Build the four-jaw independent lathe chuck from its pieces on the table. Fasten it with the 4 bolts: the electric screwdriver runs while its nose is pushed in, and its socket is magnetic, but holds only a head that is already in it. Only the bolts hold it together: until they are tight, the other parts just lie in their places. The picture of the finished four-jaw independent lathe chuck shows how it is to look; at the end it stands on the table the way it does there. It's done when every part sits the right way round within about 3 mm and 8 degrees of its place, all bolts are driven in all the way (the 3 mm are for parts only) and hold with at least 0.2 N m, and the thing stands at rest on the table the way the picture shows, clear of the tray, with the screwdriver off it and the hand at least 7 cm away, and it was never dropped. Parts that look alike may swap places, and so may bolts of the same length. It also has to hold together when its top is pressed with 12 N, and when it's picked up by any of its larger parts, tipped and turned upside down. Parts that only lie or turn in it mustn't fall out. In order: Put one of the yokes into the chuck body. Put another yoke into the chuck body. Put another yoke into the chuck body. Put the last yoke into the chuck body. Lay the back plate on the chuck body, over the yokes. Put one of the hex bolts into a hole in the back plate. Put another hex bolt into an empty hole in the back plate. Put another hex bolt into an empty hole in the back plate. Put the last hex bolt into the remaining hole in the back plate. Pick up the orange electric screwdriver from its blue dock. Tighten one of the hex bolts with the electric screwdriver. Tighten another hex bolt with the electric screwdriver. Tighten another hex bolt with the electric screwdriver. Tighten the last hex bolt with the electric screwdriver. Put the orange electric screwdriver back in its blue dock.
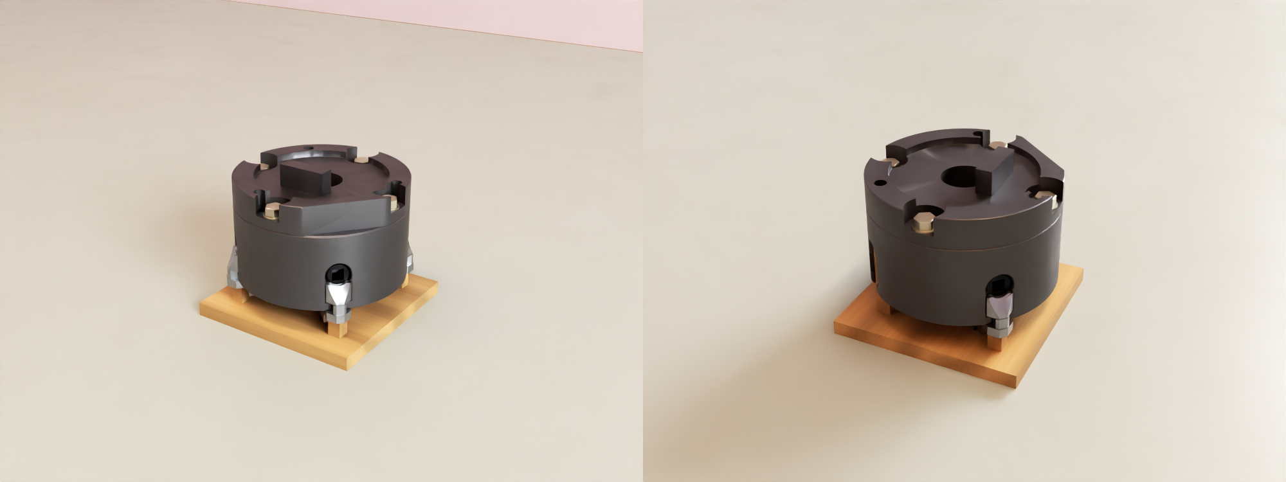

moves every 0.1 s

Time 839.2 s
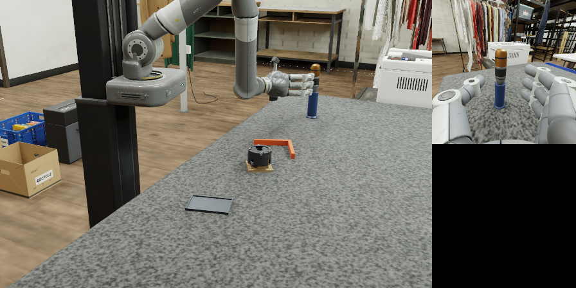C521 R584603694582504557557500418079t500447676i530550678m500550678r470551678e514504635

hold
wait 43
Rt500503500i500497500m500497500r500497500
R505500505t500510500i500495500m500495500r500495500
R511500511t500505500i500495500m500495500
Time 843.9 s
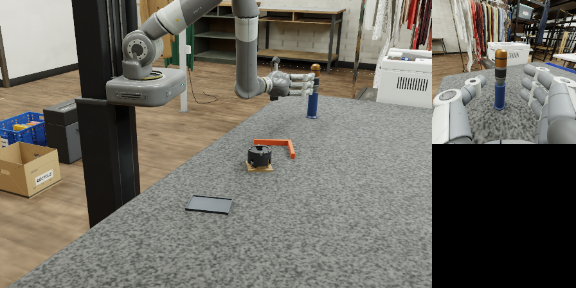C521 R585603695582504557557500418072t500452676i530547678m500547678r470548678e514505635

R517500517t500505500i500495500m500495500r500495500
R521500520t500504500i500495500m500495500r500495500
R522501520i500495500m500495500r500495500e505505516
R520501519i500499500m500499500r500499500
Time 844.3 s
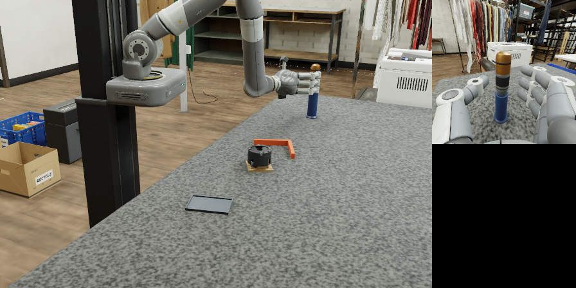C521 R595604704582504557557500418062t500456676i530542678m500542678r470542678e516507641

R517501515t500507499i500497500m500497500r500497500
R513501510t500510498i500495499m500495499r500495500
R509500506t500499500i500499500m500499500r500498500
R506500504t500496500
